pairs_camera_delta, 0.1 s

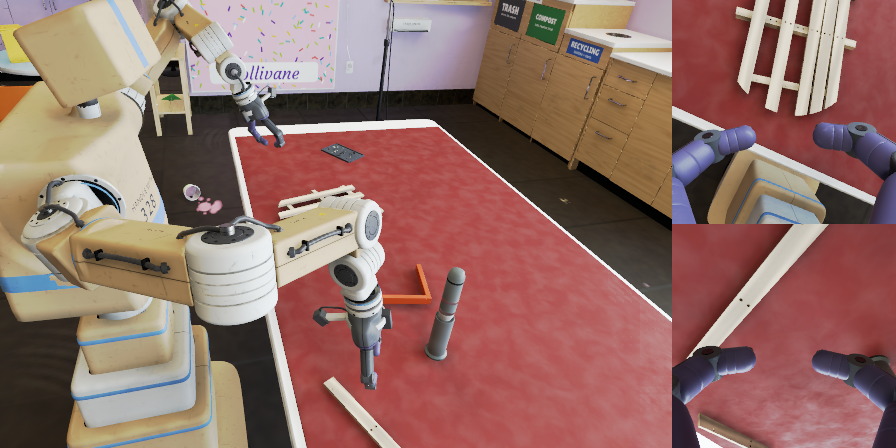R 68 253 789, 16 83 53, 17 -55 82, 38, tips 0 -28 131, 0 27 131. L -177 -217 1242, 35 71 61, 70 24 -67, 38, tips 0 28 130, 0 -27 131. Base. Camera 758, 6 -83 -56

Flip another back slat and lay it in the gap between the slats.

R: position x=+1 y=+8 z=-3 rotation rx=+0.6 ry=+2.4 rz=+2.8 grip=-1 thumb thumb_x=+0 thumb_y=+0 thumb_z=+0 index index_x=+0 index_y=+0 index_z=+0 | L: position x=+0 y=+0 z=+0 grip=+1 thumb thumb_x=+0 thumb_y=+0 thumb_z=+0 index index_x=+0 index_y=+0 index_z=+0 | base forward=+0 left=+0 turn_left=+0.0
